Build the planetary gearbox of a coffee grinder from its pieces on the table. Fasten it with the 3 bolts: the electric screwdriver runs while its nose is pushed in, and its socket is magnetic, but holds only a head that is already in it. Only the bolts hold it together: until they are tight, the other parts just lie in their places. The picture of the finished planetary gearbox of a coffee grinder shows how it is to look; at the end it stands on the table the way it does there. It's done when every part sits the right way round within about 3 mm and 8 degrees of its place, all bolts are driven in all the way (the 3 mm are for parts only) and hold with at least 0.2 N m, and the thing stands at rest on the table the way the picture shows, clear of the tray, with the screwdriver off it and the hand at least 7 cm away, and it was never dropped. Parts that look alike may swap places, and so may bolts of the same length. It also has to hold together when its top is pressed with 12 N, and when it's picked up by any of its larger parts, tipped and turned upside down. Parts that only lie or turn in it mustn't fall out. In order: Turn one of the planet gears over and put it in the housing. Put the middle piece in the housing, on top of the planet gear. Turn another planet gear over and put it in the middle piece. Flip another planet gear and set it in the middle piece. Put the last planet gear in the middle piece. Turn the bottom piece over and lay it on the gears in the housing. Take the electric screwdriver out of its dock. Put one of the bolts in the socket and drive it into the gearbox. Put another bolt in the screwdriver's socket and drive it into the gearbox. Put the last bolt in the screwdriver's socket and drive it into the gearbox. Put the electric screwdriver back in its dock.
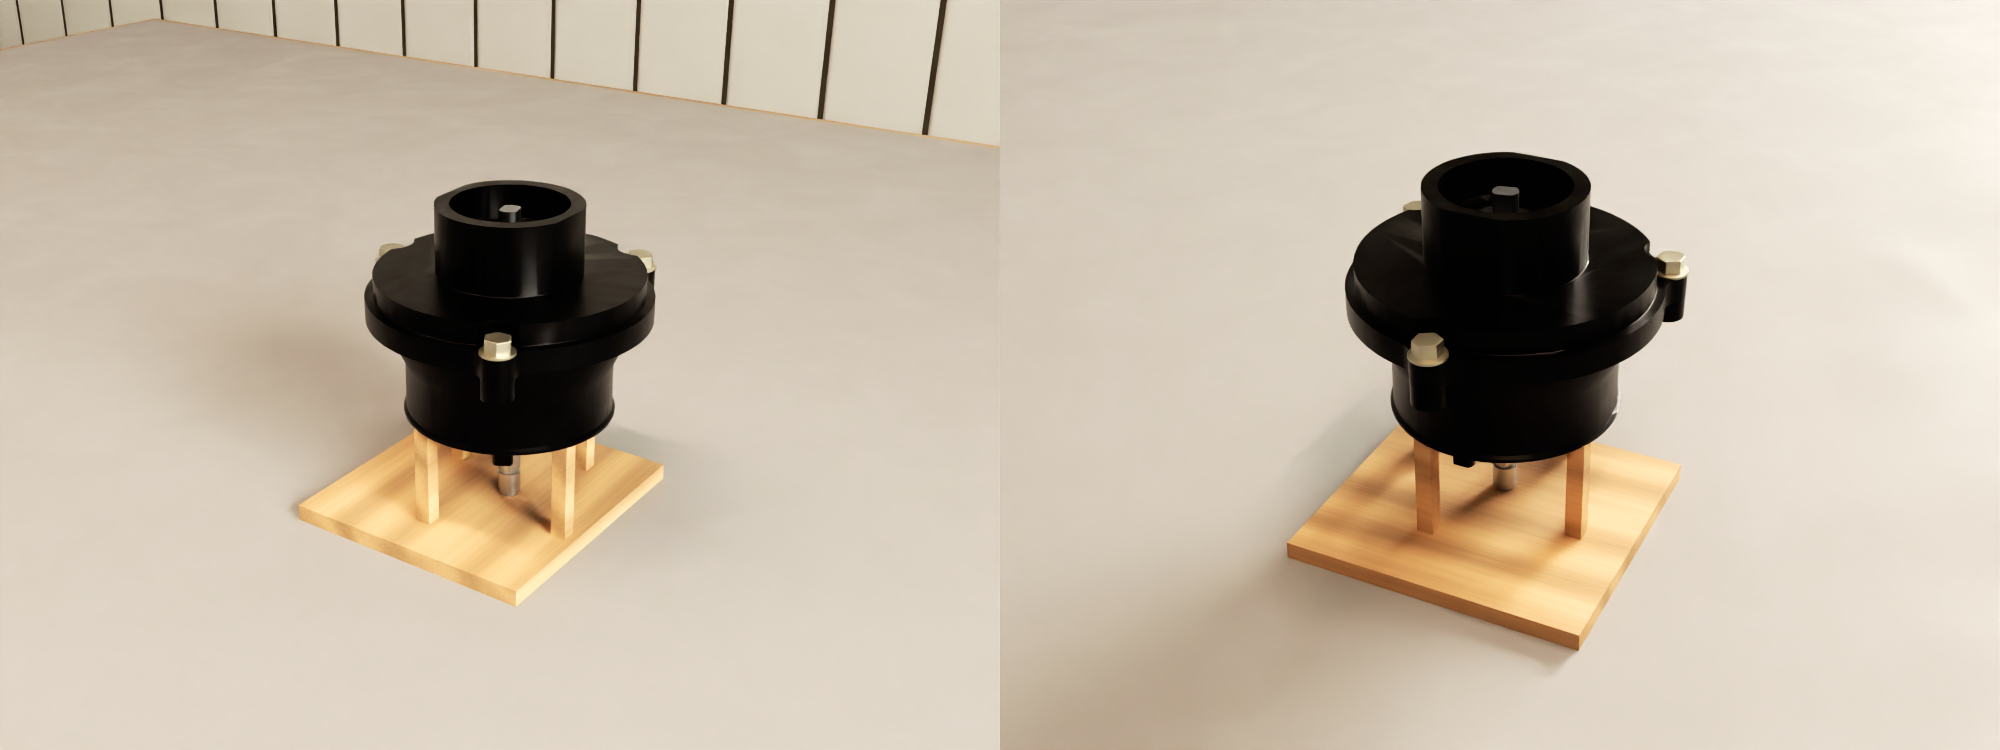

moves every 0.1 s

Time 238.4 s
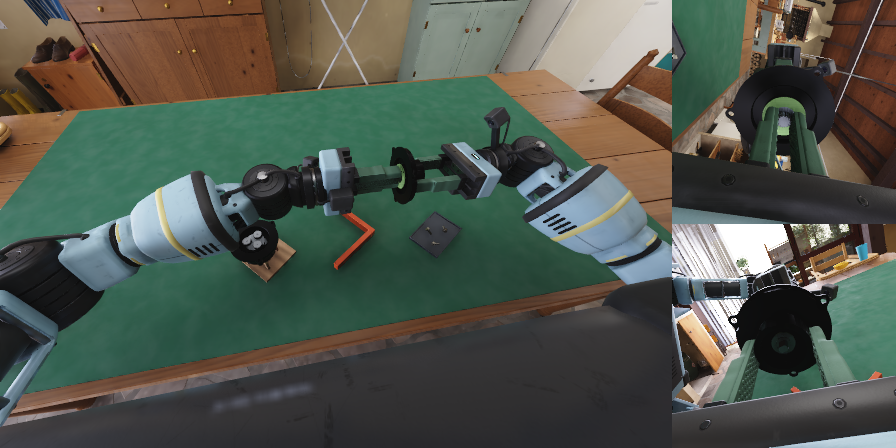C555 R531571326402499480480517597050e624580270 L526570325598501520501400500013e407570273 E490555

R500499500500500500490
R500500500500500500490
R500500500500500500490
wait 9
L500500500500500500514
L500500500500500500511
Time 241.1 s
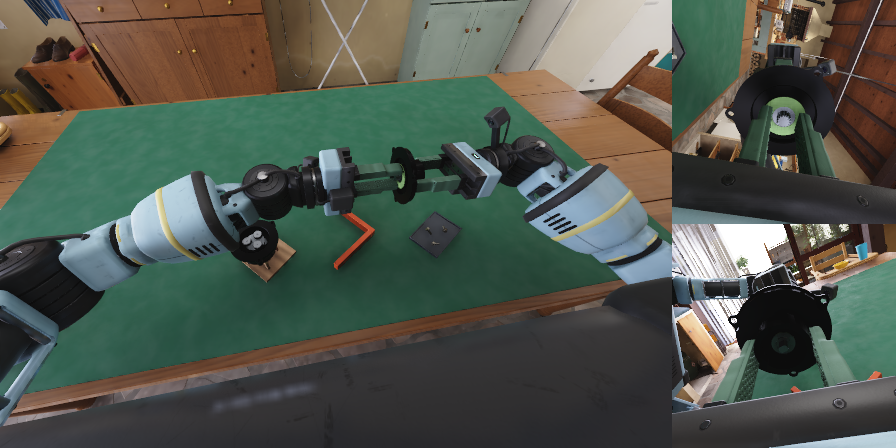C555 R531571326402499480480517597050e624580271 L526570325598501520501400500024e407570273 E490555

R503500500 L497500499
R506500500 L493500499
R504501500502500497500 L487500498
R498503500505500494500 L481501497500500501500
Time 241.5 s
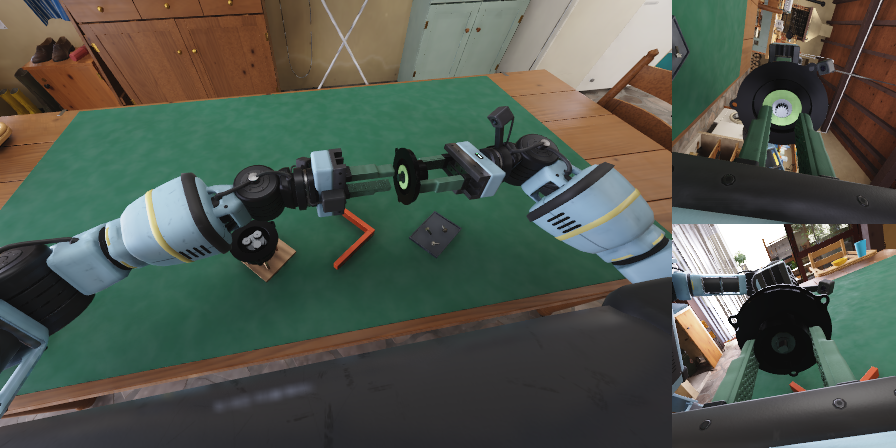C555 R532572326402503480481515597050e625579270 L522571325598501520501400500024e404570272 E490555

R486505497509499490500 L474501495500500504500
R475508495512498486500 L467501493499500507500
R466509494515497482500 L461502493498500511500
R460510493517496480500 L458503492497501514500
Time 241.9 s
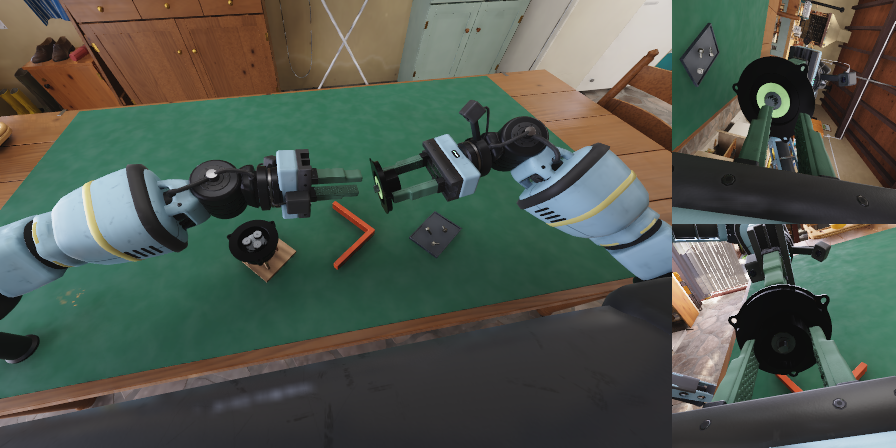C555 R520576324407529480479500598050e623575276 L507571321597514520514401502024e392561267 E490555

R457510492518495479500 L456502492497501517500
R457511491517494479500 L456503491497500518500
R457511492516493479500e466484538 L455504491497500518500
R458511492515492479500 L454506491496500518500e482453481
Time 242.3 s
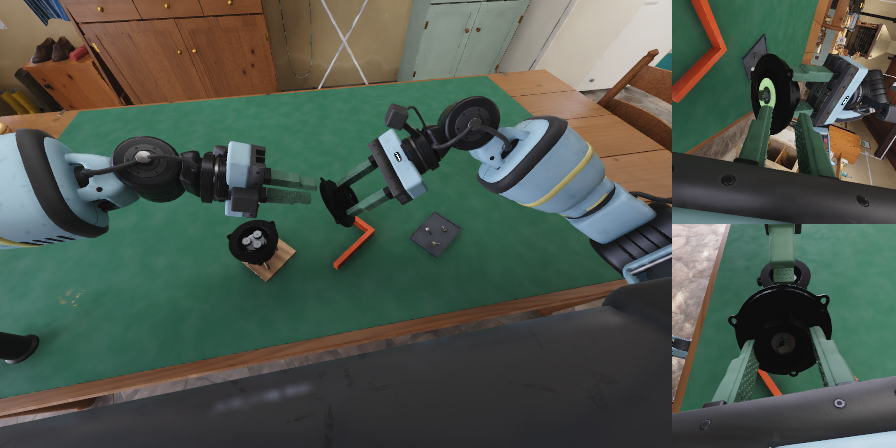C555 R501581320423562483466484593050e610570291 L487573317590540519539408507024e380539260 E490555

R458510493514491478500 L452505491496500519500
R458509493514490478500 L452504491497501519500
R458509493513489478500 L452504490497501518500
R459509493512488478500 L452505490497501518500
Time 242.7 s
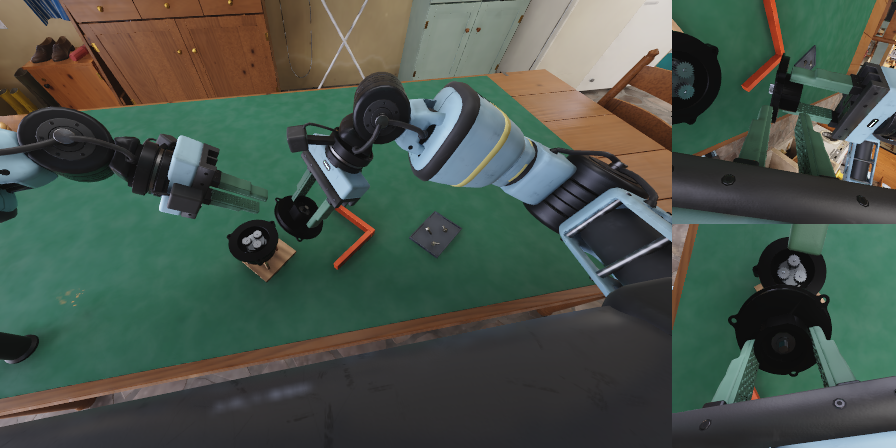C555 R482586316452587488445481582050e585561306 L466575313576563516562422512024e374523250 E490555

R460508493510488478500 L451505490497500519500
R463507494509488478500 L451505491496500519500
R467506495508487479500 L451504491496501519500e493490483
R471504496507488480500 L452503491497501519500e492499484
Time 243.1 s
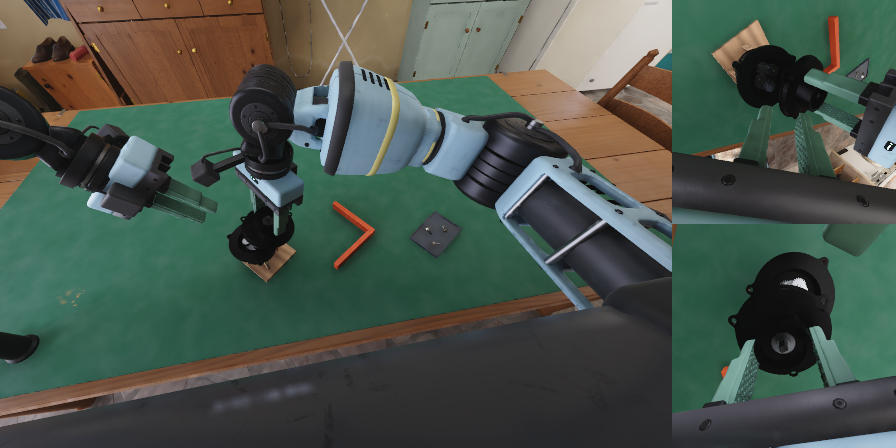C555 R467589313484599495426492567050e554550310 L445577308556582511581443516024e370516241 E490555

R477502496505491484500 L451502492497500519500e492503485
R482501495503493489500 L451502491496500518500e492506487
R488500497502496494500 L452501491497501518500
R492500499 L452502491497501519500e495502490
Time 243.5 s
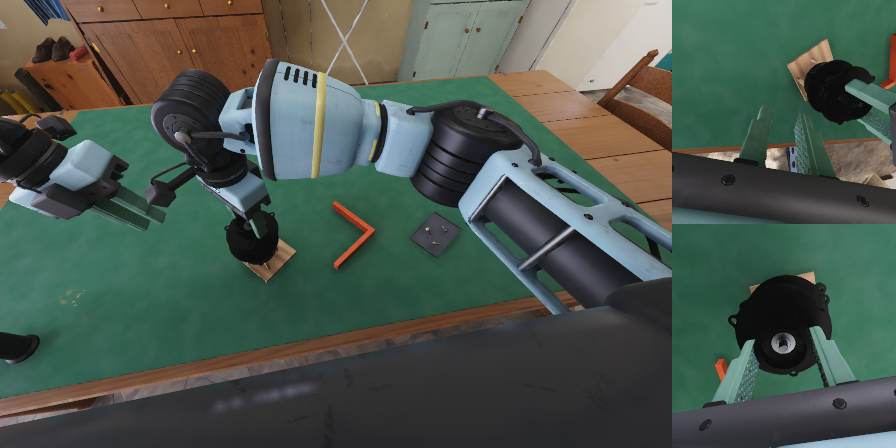C555 R459591312500600499420501560050e537544307 L423578303532595507593468518024e367518234 E490555

R495500500 L452503491496500519500
R496499500500500500500 L453502491496500518500
R497499499 L458502492497501516500
L464501493498501514500e496508494
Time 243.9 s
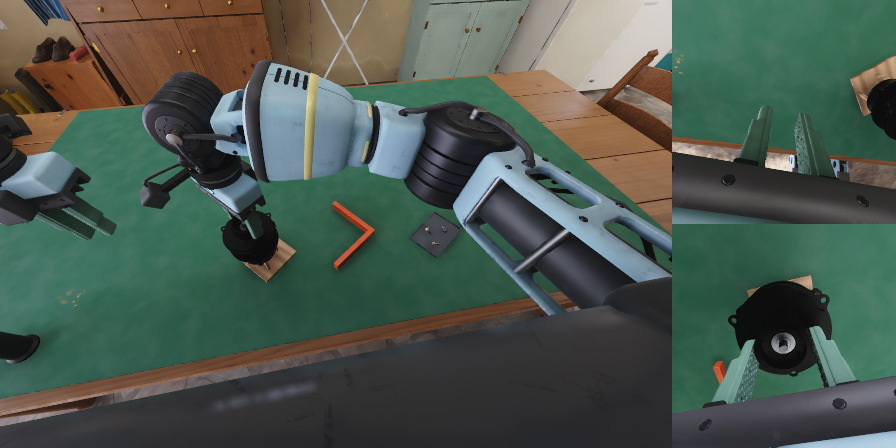C555 R458591312500600499420501560050e534544306 L404578299507600502598492519024e365518230 E490555

L475500495498500510500
R500499500 L485500496499500506500
L494500498
hold
